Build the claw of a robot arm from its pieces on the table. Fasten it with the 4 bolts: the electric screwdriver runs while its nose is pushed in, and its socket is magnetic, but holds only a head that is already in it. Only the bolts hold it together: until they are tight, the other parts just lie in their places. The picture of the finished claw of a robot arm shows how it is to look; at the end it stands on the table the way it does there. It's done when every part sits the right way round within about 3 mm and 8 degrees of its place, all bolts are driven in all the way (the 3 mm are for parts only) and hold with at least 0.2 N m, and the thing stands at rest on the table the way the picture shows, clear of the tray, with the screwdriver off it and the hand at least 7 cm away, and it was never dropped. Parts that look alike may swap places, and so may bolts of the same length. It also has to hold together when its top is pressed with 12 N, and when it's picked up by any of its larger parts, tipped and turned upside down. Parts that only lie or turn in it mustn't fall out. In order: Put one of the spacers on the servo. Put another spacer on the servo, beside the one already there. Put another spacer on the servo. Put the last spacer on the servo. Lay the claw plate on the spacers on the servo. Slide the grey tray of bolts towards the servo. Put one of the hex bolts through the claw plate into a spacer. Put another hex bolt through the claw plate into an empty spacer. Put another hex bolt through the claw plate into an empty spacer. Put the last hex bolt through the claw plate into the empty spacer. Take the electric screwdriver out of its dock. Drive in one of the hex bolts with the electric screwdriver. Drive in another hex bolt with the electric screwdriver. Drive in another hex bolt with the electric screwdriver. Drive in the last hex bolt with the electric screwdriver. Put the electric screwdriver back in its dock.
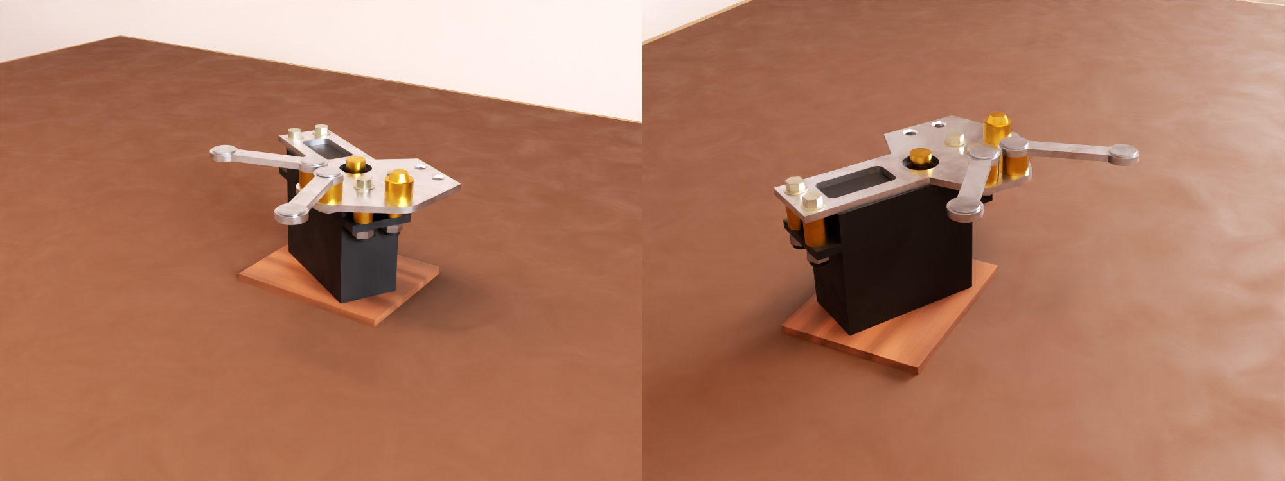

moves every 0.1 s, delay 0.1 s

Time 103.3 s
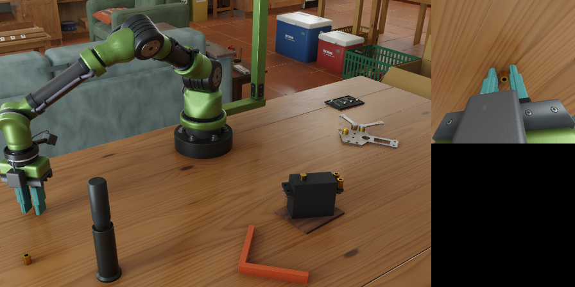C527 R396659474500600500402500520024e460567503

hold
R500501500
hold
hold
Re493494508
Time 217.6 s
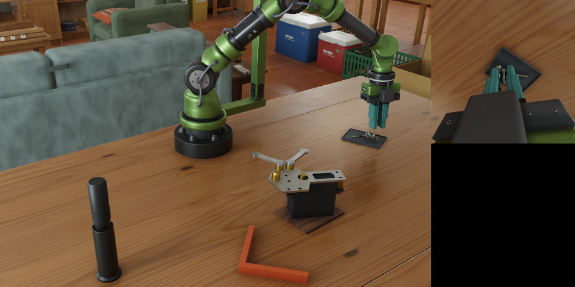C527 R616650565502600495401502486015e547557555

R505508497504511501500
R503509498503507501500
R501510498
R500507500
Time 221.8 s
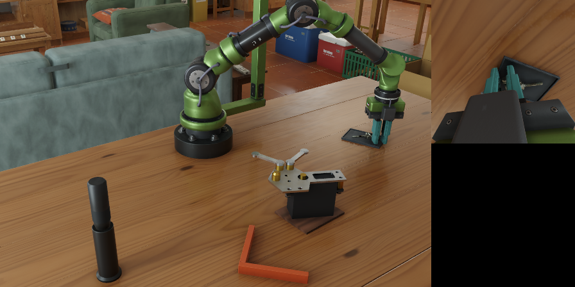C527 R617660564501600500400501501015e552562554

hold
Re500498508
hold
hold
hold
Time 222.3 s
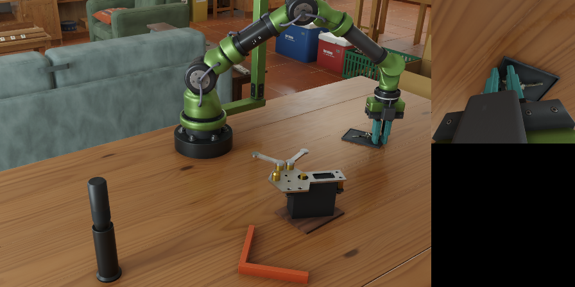C527 R617660564501600500400501501015e552562556

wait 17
R500500500500500500485
hold
hold
hold
hold
hold
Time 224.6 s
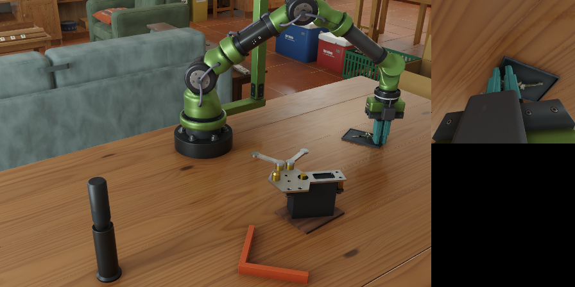C527 R617660564501600500400501501009e552562556

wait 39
R500497500
R501492500
R500484496498500501500
R496478491495501501500
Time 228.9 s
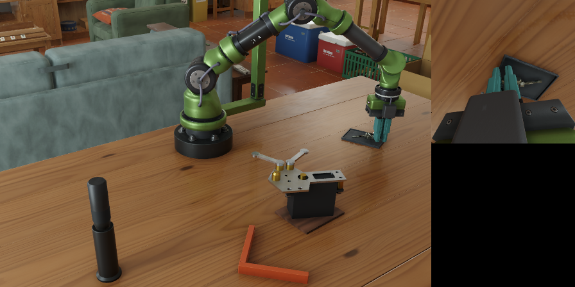C527 R617655563500600498400500501009e551560556

R490477480490502502500
R482479468486503504500
R478482462484504504500
R477484461483505504500
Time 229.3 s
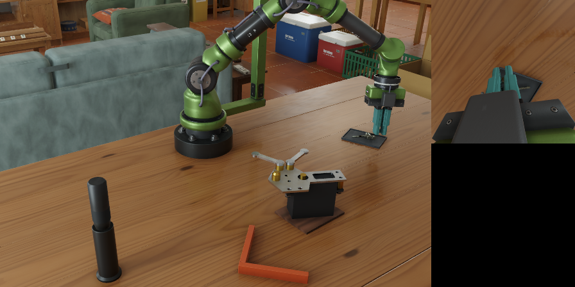C527 R611647551496598480400497506009e545554559

R478485463483505505500e491491503
R479485464483505505500
R480486464483505505500e495495498
R480487465483504505500e496497496
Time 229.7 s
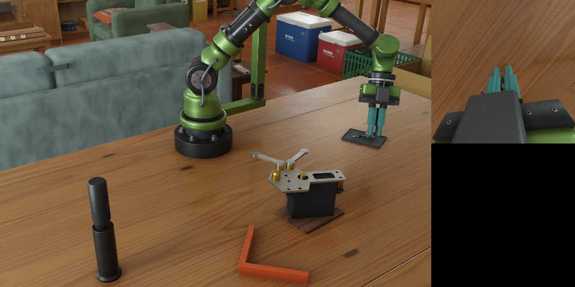C527 R600640532486588454402493516009e542550560

R480487465483504504500
R481487466482505504500e498498499
R481487467482505504500
R480487467483505505500
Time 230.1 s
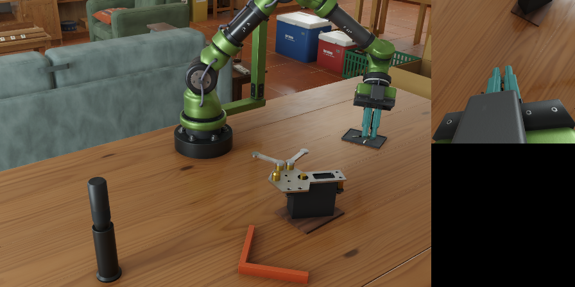C527 R593635519479574436403492523009e541550559

R480486467483505505500
R480486467483504504500e501501495
R480485467483504504500
R480485466483505504500
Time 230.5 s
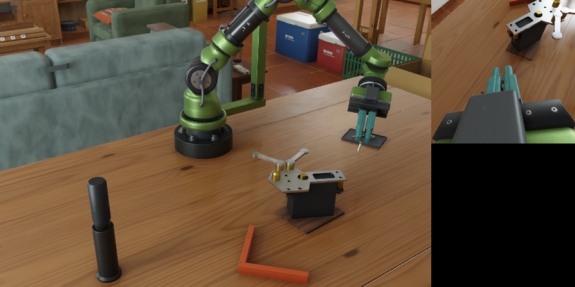C527 R584629504470553421405493532009e541550559

R479485466483504504500
R478486465483504504500
R478486465484504504500
R478487464484505504500
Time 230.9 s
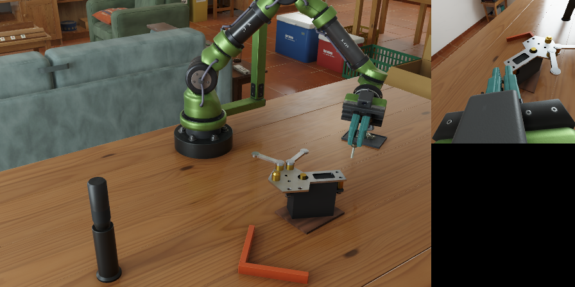C527 R573622486461527412408498540009e543552558

R480491466486504504500e509510490
R482496471488503503500
R487502481492502502500
R494507491
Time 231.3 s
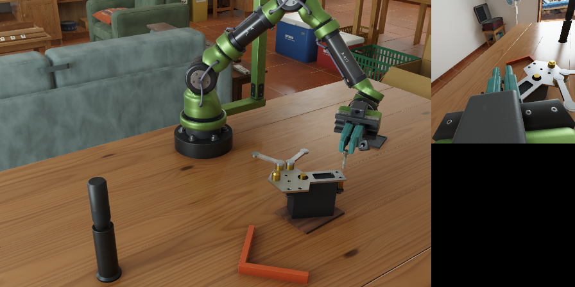C527 R567620476456512411410501544009e547556555

R498506497
hold
R500501501
hold
hold
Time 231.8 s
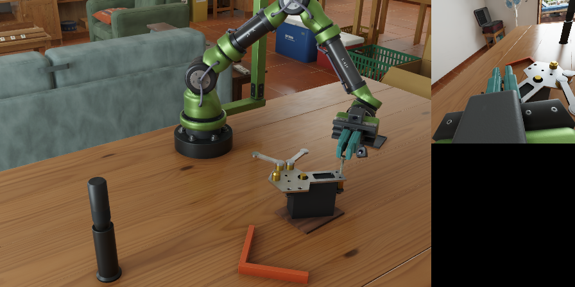C527 R567622475456512411410500544009e548557554

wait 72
R500501499
R500503499
R500504499501500499500
R500504500
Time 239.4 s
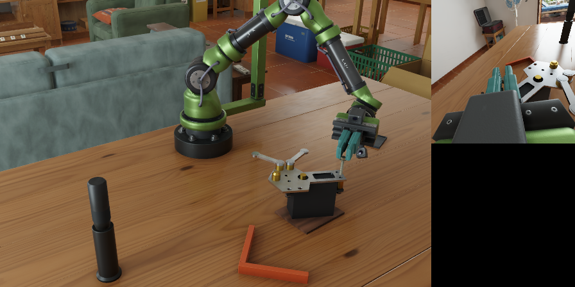C527 R567623475456512411410500544009e548558554

R500503500
hold
hold
hold
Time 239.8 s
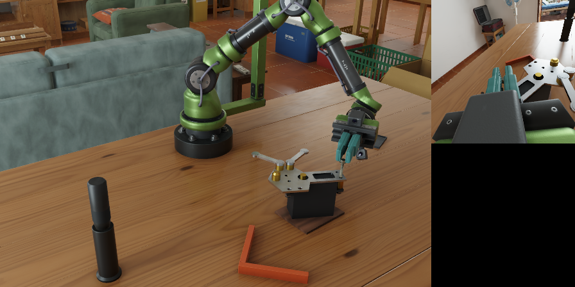C527 R567624475456513411410501544009e548558553

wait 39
R500501500
R500502500
R500503500
R500503500
R500503500
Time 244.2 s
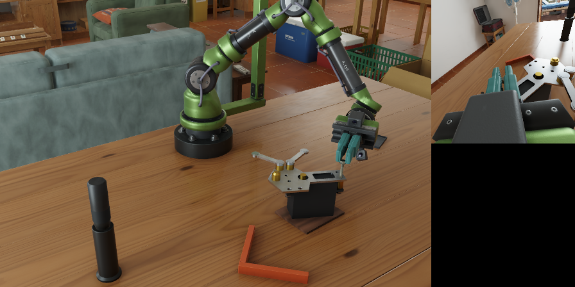C527 R567625475456513411410501544009e549559553

R500503500
R500504500
R500505500
R500505500
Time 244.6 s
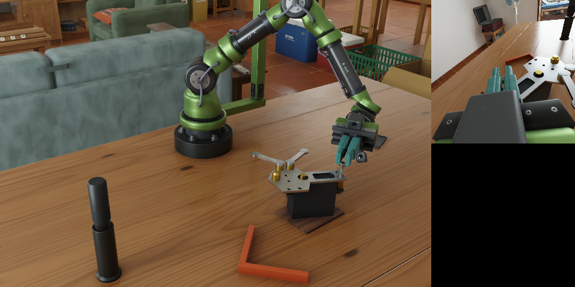C527 R567626475456513411410501544009e550560553

R500505500
R500505500
R500505500
R500505500
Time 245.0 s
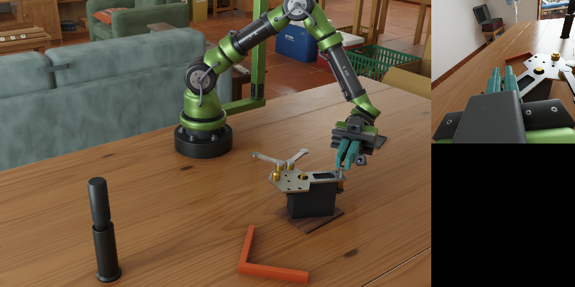C527 R567629475456513411410501544009e551561553

R500505500
R500505500
R500506500
R500504500
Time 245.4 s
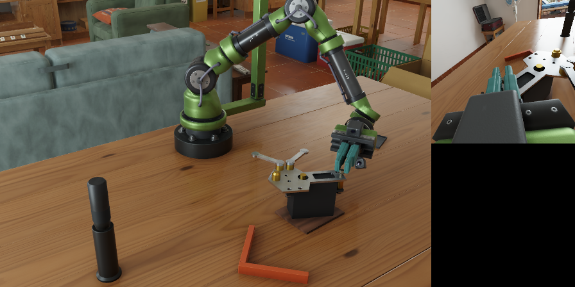C527 R567631475456513411410501544009e552562552

hold
hold
hold
Re504504513
hold
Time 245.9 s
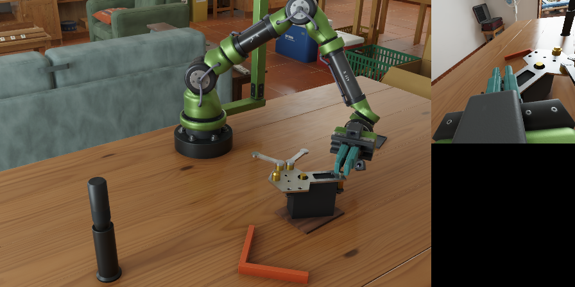C527 R567632475456513411410501544009e552563554

hold
hold
R500500500500500500515
R500500500500500500509
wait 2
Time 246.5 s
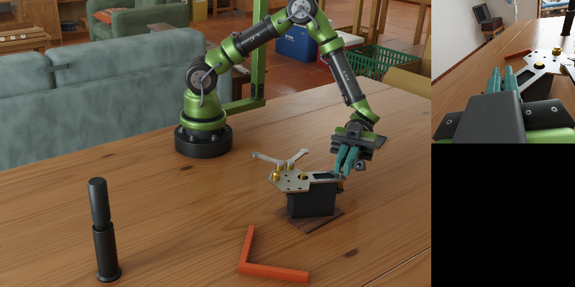C527 R567632475456513411410501544014e553564556

hold
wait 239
R500497500
R500492500
R501485502501500500500
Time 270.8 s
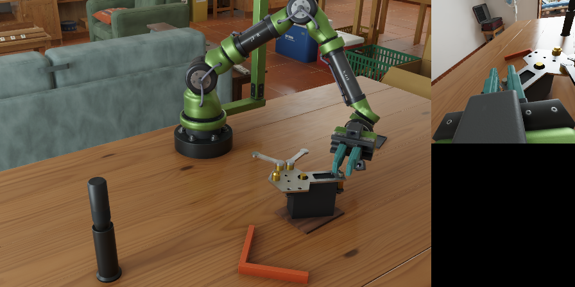C527 R567631475456513411410501544018e552562556

R503479505503499499497
R509485516508497498507
R518498531513496498500e483481500
R523507538515496497500
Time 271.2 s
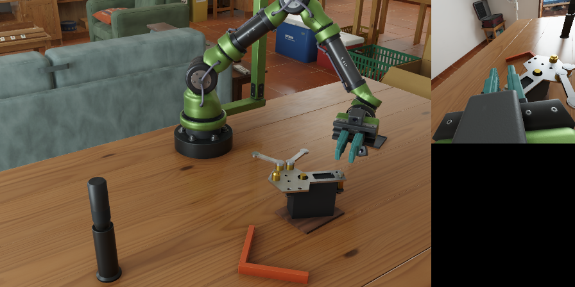C527 R570624480459522411409499541018e545554557

R523510538516495496500
R521512537517495496500
R520512536517495497500
R520512535517495497500
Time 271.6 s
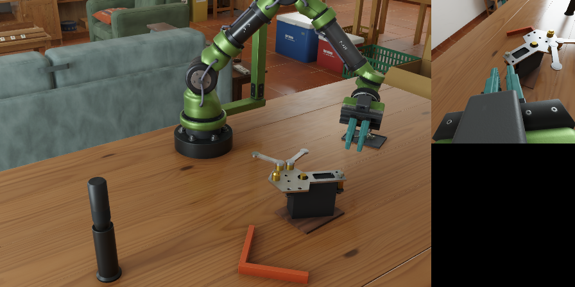C527 R580630499469548418406493532015e541550558

R520512534518495496500
R519512533518495496500
R519511533517495496500
R519511534517495496500
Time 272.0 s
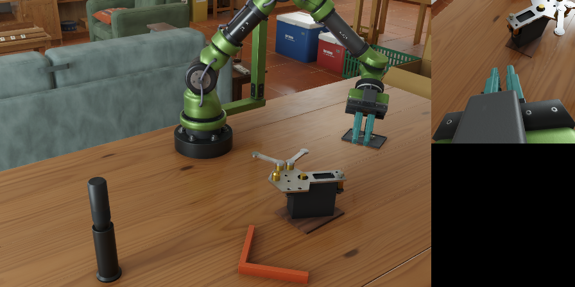C527 R588634513477567430403491524015e539548558

R519511534517495496500
R519511534517495497500
R519511534517495497500
R519511535517495496500
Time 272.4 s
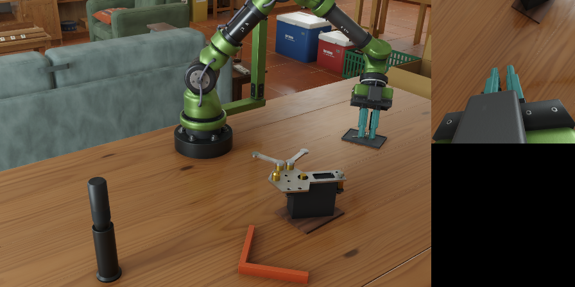C527 R596639528485584448401491514015e539549556

R519511536517495496500
R519511537517495496500
R520511538517495496500
R521513539517495496500
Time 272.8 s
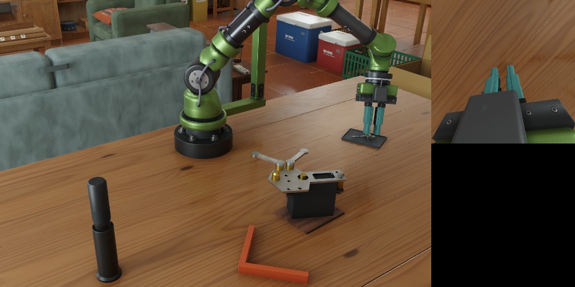C527 R605644544493595471400495505015e542551553

R521514539517495496500
R519515535515495497500
R516516531512496497500
R511515521508498498500
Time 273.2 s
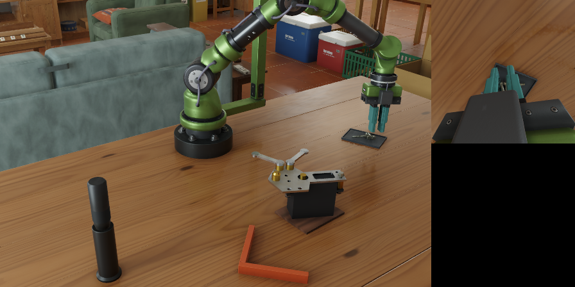C527 R613650561499600494400499496015e547557551

R505512509504499499500
R502508503
hold
hold
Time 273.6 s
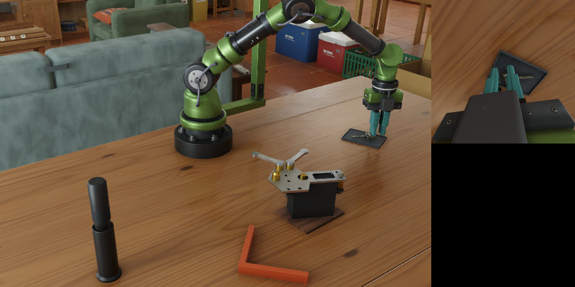C527 R615654565501600499400500495015e549559550

hold
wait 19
R500501500
R500504500
R499506500
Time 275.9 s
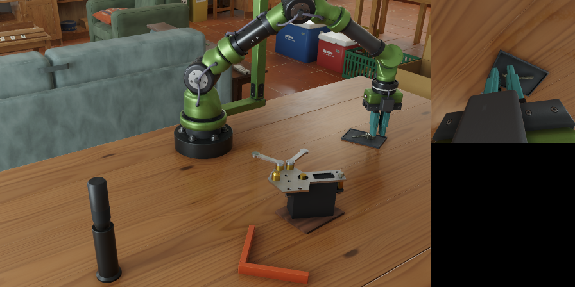C527 R615655565501600499400501495015e549559550

R499506500
R500505500
R500505500
R500505500
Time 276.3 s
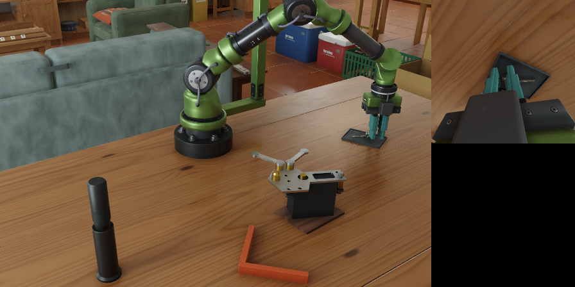C527 R615658565501600499400501495015e550560550

R500506500
R500506501
R499505501
R499503501
